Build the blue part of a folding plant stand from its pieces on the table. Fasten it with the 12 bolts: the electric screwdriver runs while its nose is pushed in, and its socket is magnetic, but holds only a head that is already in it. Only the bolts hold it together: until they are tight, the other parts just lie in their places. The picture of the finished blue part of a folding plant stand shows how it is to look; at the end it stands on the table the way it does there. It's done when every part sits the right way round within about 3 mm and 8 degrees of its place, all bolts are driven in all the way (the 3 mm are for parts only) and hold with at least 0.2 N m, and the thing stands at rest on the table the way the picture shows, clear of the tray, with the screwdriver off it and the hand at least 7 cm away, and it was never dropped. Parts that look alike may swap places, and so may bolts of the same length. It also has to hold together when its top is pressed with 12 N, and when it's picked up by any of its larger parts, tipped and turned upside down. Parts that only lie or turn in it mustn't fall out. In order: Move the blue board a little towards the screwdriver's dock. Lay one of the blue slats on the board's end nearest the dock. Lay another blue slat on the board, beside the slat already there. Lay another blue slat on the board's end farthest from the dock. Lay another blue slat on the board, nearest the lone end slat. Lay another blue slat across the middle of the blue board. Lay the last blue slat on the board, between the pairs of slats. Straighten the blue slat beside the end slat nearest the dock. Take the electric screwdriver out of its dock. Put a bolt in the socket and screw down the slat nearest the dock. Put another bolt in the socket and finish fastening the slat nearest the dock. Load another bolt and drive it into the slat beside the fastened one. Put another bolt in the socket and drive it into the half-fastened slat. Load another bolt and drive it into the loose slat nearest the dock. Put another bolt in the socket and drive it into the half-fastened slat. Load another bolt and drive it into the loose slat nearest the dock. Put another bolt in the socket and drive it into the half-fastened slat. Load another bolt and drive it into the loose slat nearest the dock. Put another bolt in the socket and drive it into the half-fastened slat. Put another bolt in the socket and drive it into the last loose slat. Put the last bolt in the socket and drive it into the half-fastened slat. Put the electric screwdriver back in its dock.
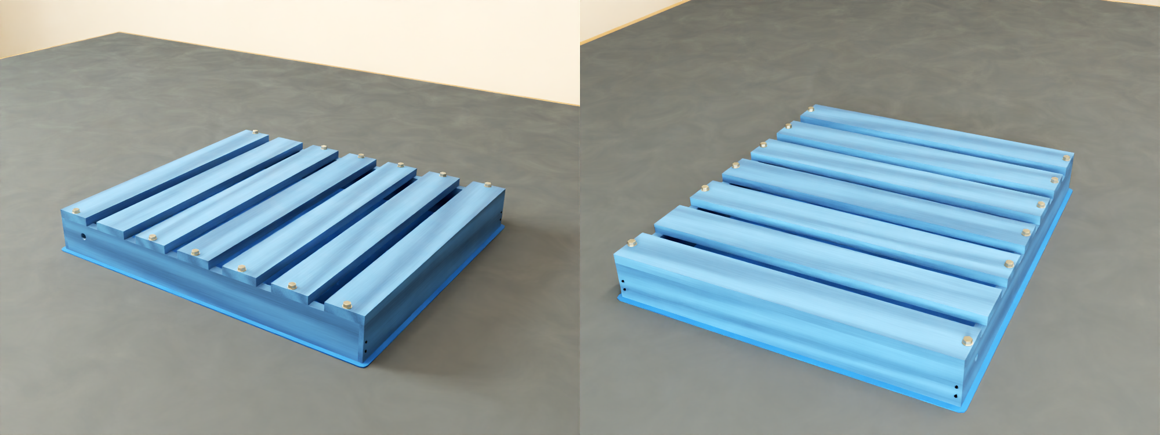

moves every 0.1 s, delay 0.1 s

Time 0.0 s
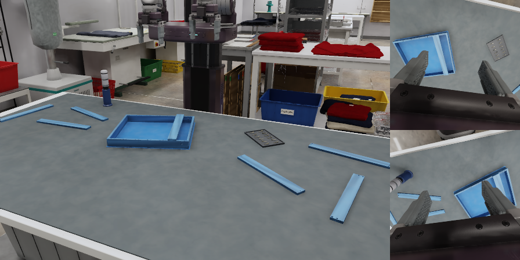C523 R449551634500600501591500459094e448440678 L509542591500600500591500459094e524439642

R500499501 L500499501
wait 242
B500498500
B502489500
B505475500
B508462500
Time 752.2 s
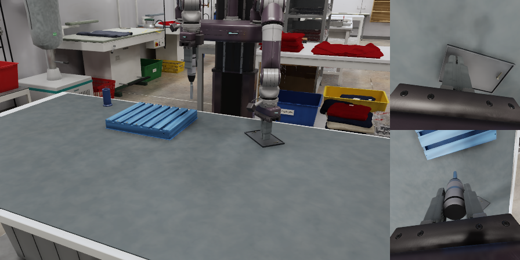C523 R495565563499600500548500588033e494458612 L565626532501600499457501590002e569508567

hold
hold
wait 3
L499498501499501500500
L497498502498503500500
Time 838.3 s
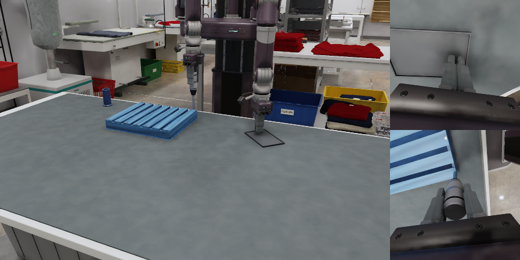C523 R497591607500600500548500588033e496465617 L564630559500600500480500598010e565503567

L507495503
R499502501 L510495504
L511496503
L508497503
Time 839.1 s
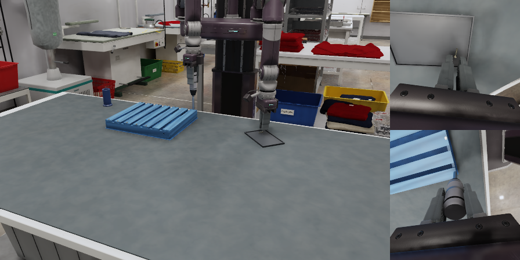C523 R497592607500600500548500588033e496465617 L569628560500600500480500598011e570501569

hold
R500501501
hold
hold
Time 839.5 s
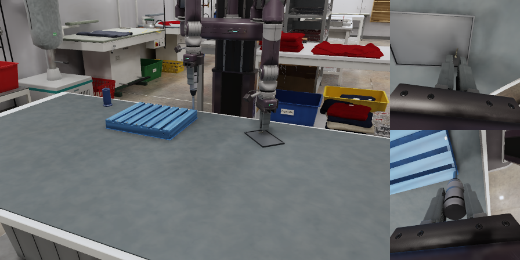C523 R497592607499600500548500588033e496465617 L570628560500600500480500598011e570501569

hold
hold
hold
hold
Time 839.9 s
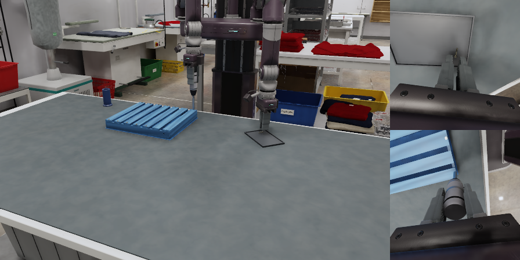C523 R497592607499600501547500588033e496465618 L570628560500600500480500598011e570501569

hold
hold
hold
hold
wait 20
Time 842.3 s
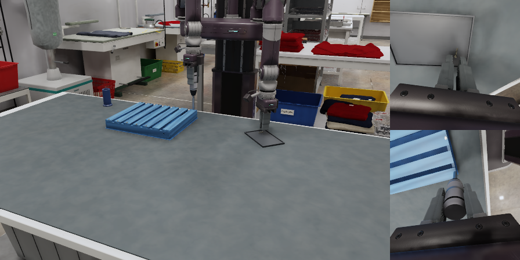C523 R497592607499600500548500588033e496465617 L570628560500600500480500598011e570501569

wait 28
L499499501
L498500501
R499499502 L496500500500501500500
R499496502 L492501500
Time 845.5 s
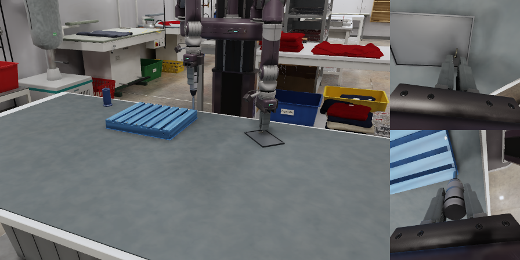C523 R497592607499600500548500588033e496465618 L569628560500600500480500598011e570501568

R499493501 L489503500
R500488499 L489503499500501500500
R500483496 L491503499
R499481491e499484496 L494503499
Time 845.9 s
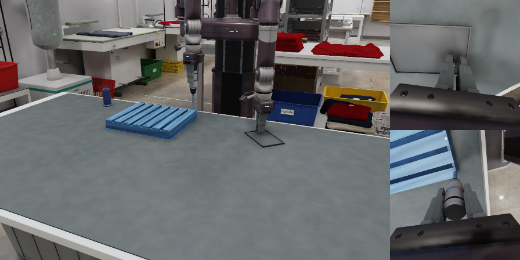C523 R497588607499600500548500588033e496461618 L565630560500600501482499598011e566503568

R499481484 L497504500
R499481476 L498504500
R499481471500500500500 L499503500
R498481467 L500500500
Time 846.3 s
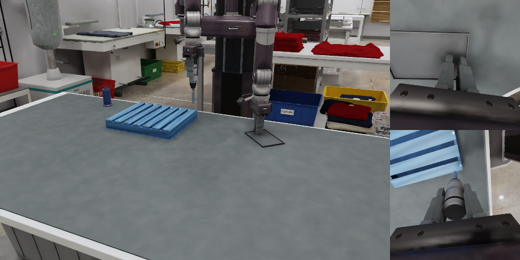C523 R497580598499600501548499588033e495455617 L563632559500600501482499598011e565505567

R498483464500500500500
R498483463
R498482463
R499483464
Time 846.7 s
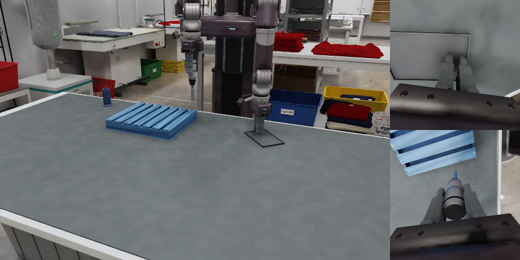C523 R496572581499600502548499588033e494455615 L563632559500600501482499598011e565505567

R499484466
R499485472
R499488478
R499491485
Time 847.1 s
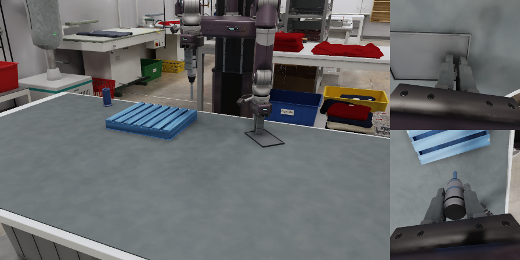C523 R495566567499600502548499588033e494457612 L563632559500600501482499598011e565505567

R499494491
hold
R500498500
hold
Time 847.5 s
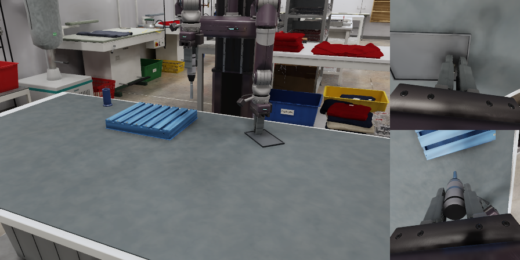C523 R495564563499600501548499588033e494457612 L564632559500600501482499598011e565505567

hold
hold
L499499502500500500488
hold
hold
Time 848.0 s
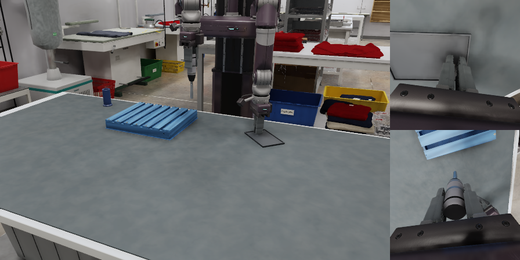C523 R495564563499600501548499588033e494457612 L563632559500600501482499598001e565505567

L500499501
hold
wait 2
L500496502
L500493502
